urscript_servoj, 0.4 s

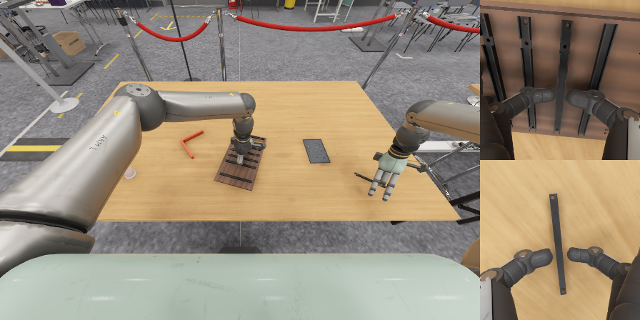R joints 103 62 -134 74 -73 10 -46, 450 -591 28, -20 -12 -97, -82 56 10, 16, tips 0 -18 129, 23 101 131, 0 16 131, -23 103 129. L joints 88 2 -111 68 -68 3 141, 577 -17 10, 5 -1 -100, -95 30 -5, 11, tips 0 16 128, 23 -91 138, 0 -13 130, -23 -91 138. Torso joints 684. Base. Head 0 55. Camera 128 -3 640, 57 0 -82, 0 -100 0
servoj([1.7964, 1.0802, -2.3399, 1.2865, -1.2685, 0.1784, -0.8027]) # right
rq_move(224) # right
set_thumb([0.000, -0.018, 0.129]) # right
set_index([0.023, 0.101, 0.131]) # right
set_middle([0.000, 0.016, 0.131]) # right
set_ring([-0.023, 0.103, 0.129]) # right
servoj([1.5348, 0.0268, -1.9337, 1.1870, -1.1855, 0.0577, 2.4575]) # left
rq_move(232) # left
set_thumb([0.000, 0.016, 0.128]) # left
set_index([0.023, -0.091, 0.138]) # left
set_middle([0.000, -0.013, 0.130]) # left
set_ring([-0.023, -0.091, 0.138]) # left
set_torso([0.684])
set_base([0.000, 0.000, 0.0000])
set_head([-0.0016, 0.9589])

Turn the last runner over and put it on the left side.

servoj([1.7966, 1.0807, -2.3399, 1.2874, -1.2685, 0.1779, -0.8024]) # right
set_index([0.023, 0.103, 0.129]) # right
set_middle([0.000, 0.015, 0.131]) # right
set_ring([-0.023, 0.102, 0.129]) # right
servoj([1.5551, 0.0359, -1.9173, 1.2062, -1.2066, 0.0638, 2.4642]) # left
rq_move(222) # left
set_thumb([0.000, 0.018, 0.129]) # left
set_index([0.023, -0.098, 0.133]) # left
set_middle([0.000, -0.016, 0.130]) # left
set_ring([-0.023, -0.098, 0.133]) # left
set_base([0.000, 0.000, 0.0001])
